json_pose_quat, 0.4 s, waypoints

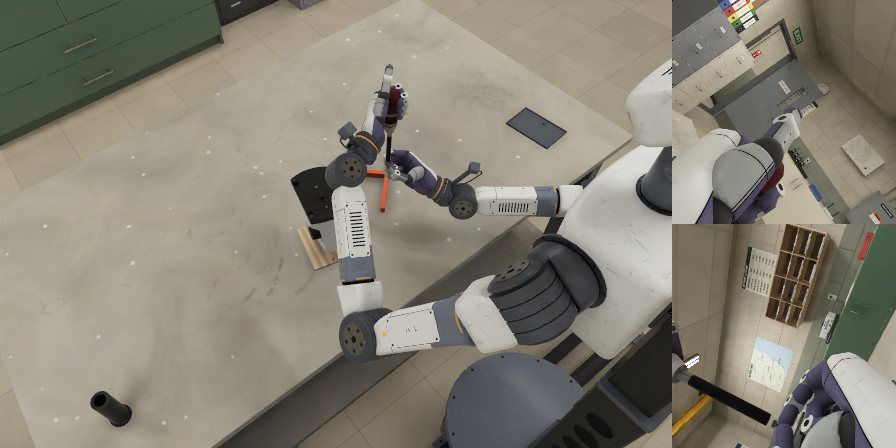R 561 85 228, 20 87 44, 96 -27 9, 0, tips 18 40 106, 19 53 107, 6 44 68, -10 42 60, -22 40 55. L 534 22 421, -34 -93 16, -94 33 -11, 0, tips 68 -94 79, 22 -40 78, 5 -38 75, -11 -36 71, -29 -46 74. Base. Camera -69 624 1165, 49 -31 -81, -59 -80 -6
{"right": {"position": [0.561, 0.085, 0.228], "rotation": [0.496, -0.396, -0.347, -0.690], "gripper": 0.000, "thumb": [0.018, 0.040, 0.106], "index": [0.019, 0.053, 0.107], "middle": [0.006, 0.044, 0.068], "ring": [-0.010, 0.042, 0.060], "little": [-0.022, 0.040, 0.055]}, "left": {"position": [0.534, 0.022, 0.421], "rotation": [0.601, 0.341, -0.552, 0.468], "gripper": 0.000, "thumb": [0.068, -0.094, 0.079], "index": [0.022, -0.040, 0.078], "middle": [0.005, -0.038, 0.075], "ring": [-0.011, -0.036, 0.071], "little": [-0.029, -0.046, 0.074]}, "base": [0.000, 0.000, 0.000]}

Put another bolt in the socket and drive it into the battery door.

{"right": {"thumb": [0.017, 0.042, 0.106], "index": [0.019, 0.052, 0.106], "middle": [0.006, 0.044, 0.067], "ring": [-0.010, 0.041, 0.059]}, "left": {"position": [0.534, 0.022, 0.422], "rotation": [0.599, 0.341, -0.553, 0.467], "thumb": [0.064, -0.096, 0.080], "index": [0.022, -0.040, 0.075], "middle": [0.005, -0.039, 0.069], "ring": [-0.011, -0.036, 0.067], "little": [-0.029, -0.046, 0.073]}}
